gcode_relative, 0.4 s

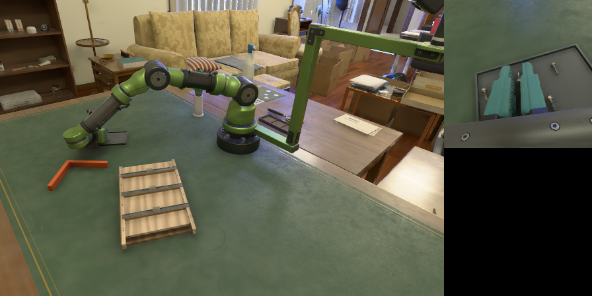R 390 -352 781, -58 -68 -44, -76 65 0, 13. Camera 721 629 1331, -60 -60 -53, -73 69 5

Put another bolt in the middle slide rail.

G91 G1 X0.0 Y0.0 Z0.0 A0.0 B0.0 C0.0 S0.0
